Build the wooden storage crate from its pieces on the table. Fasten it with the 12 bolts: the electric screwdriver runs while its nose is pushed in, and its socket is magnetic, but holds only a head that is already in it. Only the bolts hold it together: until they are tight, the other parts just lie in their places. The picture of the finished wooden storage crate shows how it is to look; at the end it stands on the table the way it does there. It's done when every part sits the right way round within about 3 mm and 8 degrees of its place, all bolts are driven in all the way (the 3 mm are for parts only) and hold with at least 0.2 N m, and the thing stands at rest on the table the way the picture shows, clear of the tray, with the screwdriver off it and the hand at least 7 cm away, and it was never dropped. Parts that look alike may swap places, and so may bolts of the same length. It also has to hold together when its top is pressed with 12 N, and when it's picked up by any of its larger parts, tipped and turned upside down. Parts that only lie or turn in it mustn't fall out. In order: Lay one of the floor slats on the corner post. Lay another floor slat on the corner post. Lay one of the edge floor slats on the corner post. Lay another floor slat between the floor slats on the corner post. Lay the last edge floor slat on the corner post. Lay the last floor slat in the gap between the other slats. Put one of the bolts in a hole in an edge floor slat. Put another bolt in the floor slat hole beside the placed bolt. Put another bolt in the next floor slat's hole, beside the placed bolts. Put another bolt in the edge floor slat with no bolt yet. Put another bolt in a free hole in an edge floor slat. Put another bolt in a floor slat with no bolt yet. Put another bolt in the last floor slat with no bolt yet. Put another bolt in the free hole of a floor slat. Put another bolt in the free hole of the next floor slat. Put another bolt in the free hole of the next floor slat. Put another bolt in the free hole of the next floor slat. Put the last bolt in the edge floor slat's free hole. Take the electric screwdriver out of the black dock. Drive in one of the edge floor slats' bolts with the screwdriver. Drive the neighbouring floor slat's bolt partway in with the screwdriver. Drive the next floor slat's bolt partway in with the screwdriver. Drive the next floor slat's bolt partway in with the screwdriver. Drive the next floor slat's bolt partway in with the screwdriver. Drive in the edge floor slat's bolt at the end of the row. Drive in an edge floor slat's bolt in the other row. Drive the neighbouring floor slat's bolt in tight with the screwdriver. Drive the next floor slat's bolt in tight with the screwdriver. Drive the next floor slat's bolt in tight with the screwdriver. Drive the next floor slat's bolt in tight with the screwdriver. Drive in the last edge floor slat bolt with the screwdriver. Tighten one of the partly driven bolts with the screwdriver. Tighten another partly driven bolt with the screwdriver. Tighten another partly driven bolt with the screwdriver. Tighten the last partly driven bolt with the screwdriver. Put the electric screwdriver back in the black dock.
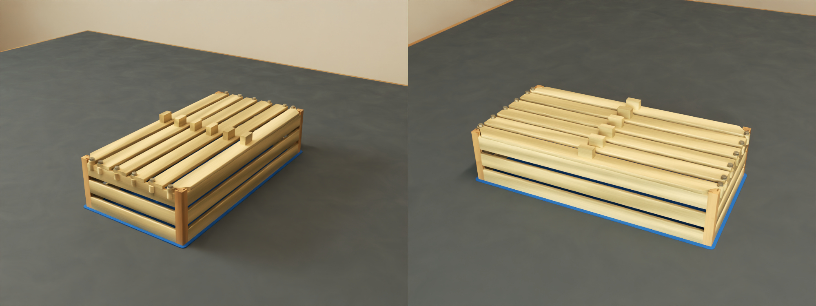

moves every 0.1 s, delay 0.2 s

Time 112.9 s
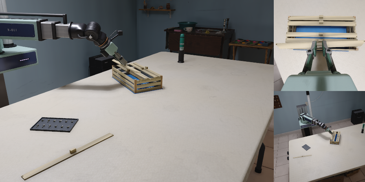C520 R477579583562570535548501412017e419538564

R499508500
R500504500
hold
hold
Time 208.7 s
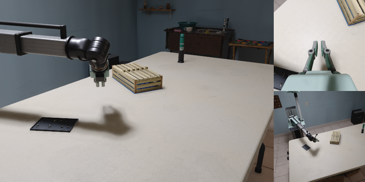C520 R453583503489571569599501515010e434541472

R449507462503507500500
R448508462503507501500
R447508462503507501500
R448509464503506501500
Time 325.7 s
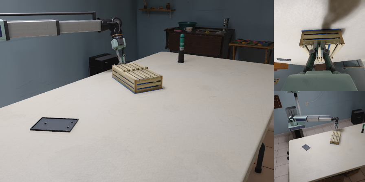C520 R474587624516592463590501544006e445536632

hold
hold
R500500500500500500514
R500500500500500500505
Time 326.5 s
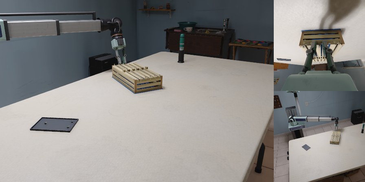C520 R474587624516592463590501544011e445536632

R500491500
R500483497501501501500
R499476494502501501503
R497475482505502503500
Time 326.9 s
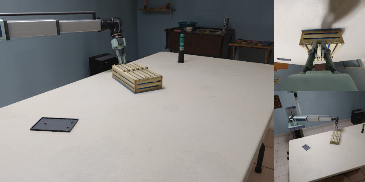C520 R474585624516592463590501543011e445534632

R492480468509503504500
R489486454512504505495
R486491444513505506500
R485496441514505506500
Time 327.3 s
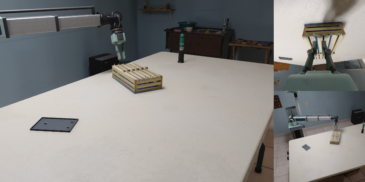C520 R472577616512594469591502541014e445525620

R485500440514505506500
R486502439515505506500
R486502439515505506500
R487503438515505506500
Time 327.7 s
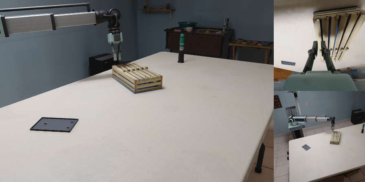C520 R467576596504599485593501536010e443523593

R487504439515505505500
R487505440515505505500
R487506441515505505500
R486506440515505505500
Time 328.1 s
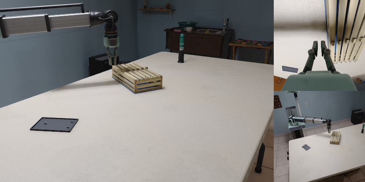C520 R463577575498600503595501531010e441523565

R485506439515505504500
R485506439515505504500
R485506439515505504500
R486505439515505504500
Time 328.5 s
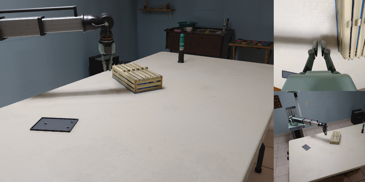C520 R458580554493597521597501525010e437526538

R486504439515505504500
R486504439515505503500
R486505439515505503500
R485507440515505503500
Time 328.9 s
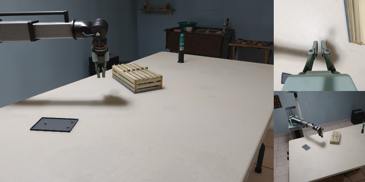C520 R452582533491592539598502520010e434531512

R484507440515505503500
R484507441515504502500
R485507442515505502500
R486507442515505502500
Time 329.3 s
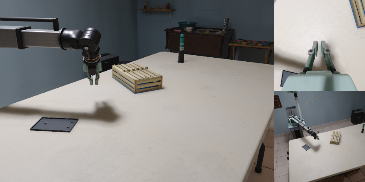C520 R447584513491583556599502514010e429537486

R486506440515505502500
R486507441515504501500
R486510443515504501500
R487511448514504501500
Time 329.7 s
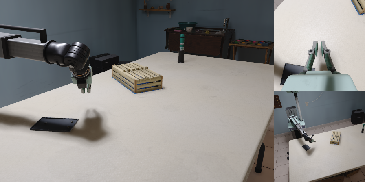C520 R442586493493571570600501508010e424545461

R488512452513504501500
R489513459511504500500
R491516465509503500500
R493517474508503500500
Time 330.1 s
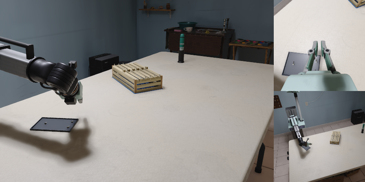C520 R437590475497558581600501504010e419554441

R495518481507502500500
R496516488
R498513493503501500500
R499508497
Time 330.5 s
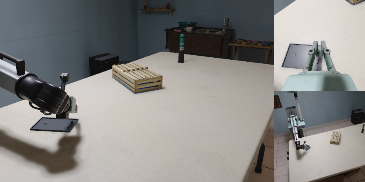C520 R434597466500550587600500500010e416563432

hold
hold
hold
hold
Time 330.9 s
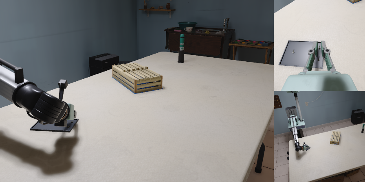C520 R434599465500548587600500500010e416565431

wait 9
R500502500
R500504500
R500506500
R500507500
R501507500
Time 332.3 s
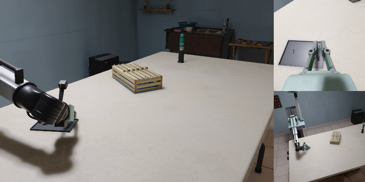C520 R434600465500548587600500500010e416566431

R501507500
R500505500
R500504500
R499503500
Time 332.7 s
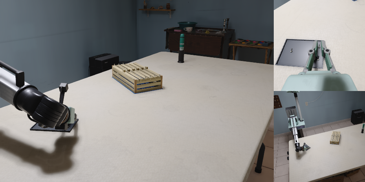C520 R434603465500548587600500500010e416568431

R498502500
R497501500
R496501500
R496501500
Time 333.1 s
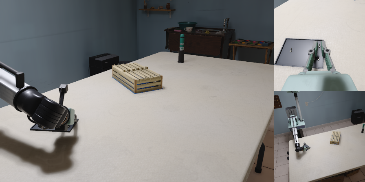C520 R434603465500548587600500500010e416569431

R496500500
R497499500
R497499500
hold
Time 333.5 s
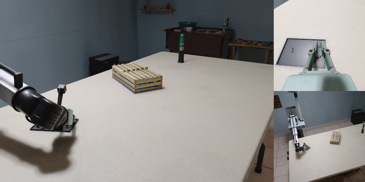C520 R432603465500548587600500500010e414569431

hold
hold
hold
R500500501
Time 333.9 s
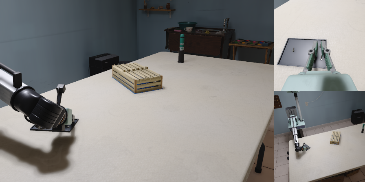C520 R432603465500548587600500500010e414569431

hold
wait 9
R500500500500503500500
R500500500500507500500
R501500501500511500500
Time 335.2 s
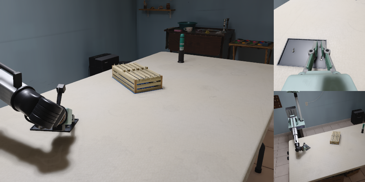C520 R432603465500548587600500500010e414569431

R501501501500514500500
R501501502500512500500
R501502501
R501502500
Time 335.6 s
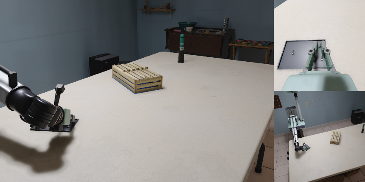C520 R432603466511548587599500487010e407569432

hold
R500501500
R500501500
hold
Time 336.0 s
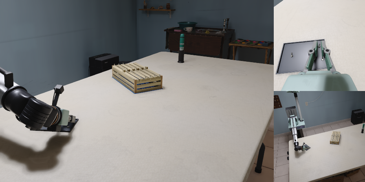C520 R432604466515548586599500483010e406569433

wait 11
R500500500500500500495
R500500500500500500495
R500500500500500500495
R500500500500500500494
hold
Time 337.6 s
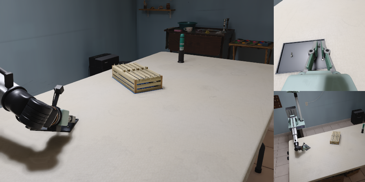C520 R432604466515548586599500483006e406569433

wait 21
R500497500
R500492500
R501486503499499501500
R502479508497498501500
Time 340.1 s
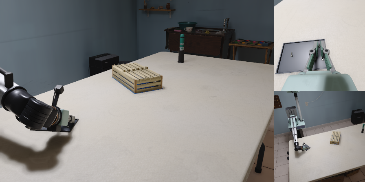C520 R432604466515548586599500483006e406569433

R505476518494496501500
R508476530491495501500
R512479541488493502500
R515482550487492502500
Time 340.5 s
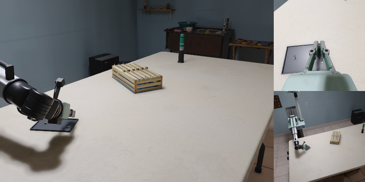C520 R433597470512552584599501486006e409560438

R516485556486492502500
R517487558486492501500
R517489559486492501500
R518489559486492500500
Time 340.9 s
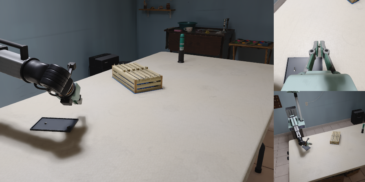C520 R439590486503565576600502495006e418548459

R518490559486492500500
R517490559486492500500
R517492559486492500500
R518494559486492499500
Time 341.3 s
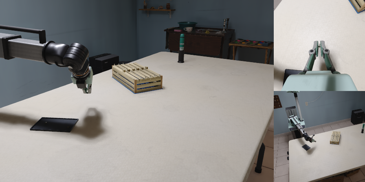C520 R445586506495577564600503504006e427540483

R519494559486492499500
R519494559486492499500
R518493559486492499500
R517493559486491498500
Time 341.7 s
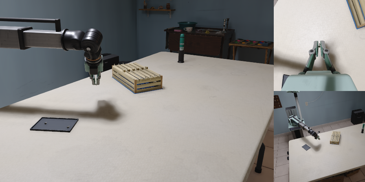C520 R452584526490587549599504513006e435533507

R516493559486491498500
R516494560486492497500
R516494560487492497500
R517494560487492497500
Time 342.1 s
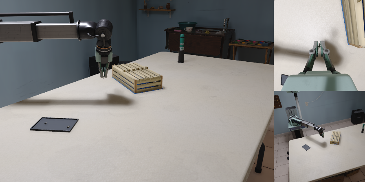C520 R458581547488594532597505523006e442528533

R517493559486492496500
R517493559486492496500
R516494560486492495500
R516495559487492495500
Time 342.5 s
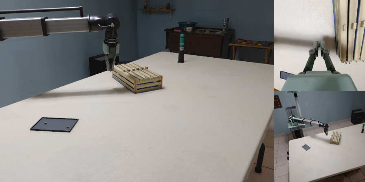C520 R464579567489598515595506531006e447524559

R517496560487492495500
R517497560487492495500
R518497561487492495500
R518497560487492494500
